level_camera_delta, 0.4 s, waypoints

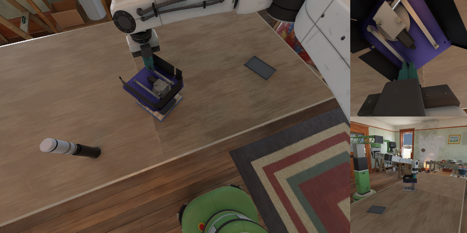R -104 400 380, 1 100 -1, -94 0 -35, 6. Base. Head -20 68. Camera 558, 0 93 37, 100 0 0

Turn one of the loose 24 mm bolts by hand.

R501501500500500500499 B500500500 E499500
